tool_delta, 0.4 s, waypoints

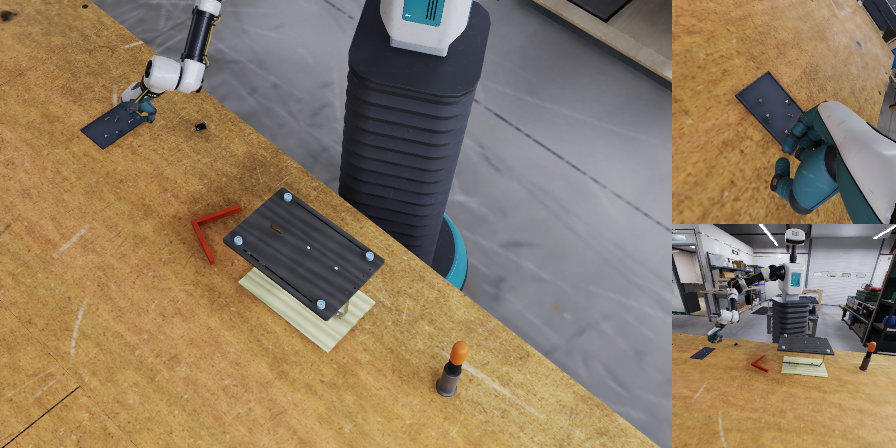R -428 1624 1471, 10 99 -3, -87 10 47, 0, tips 18 36 106, 18 58 108, 6 43 74, -10 40 66, -21 39 60. Base. Camera 1703, 4 81 58, 100 -5 0

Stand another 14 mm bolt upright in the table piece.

R464570525488504517500t500500500i500500500m500500500r500500500l500500500 B500500500
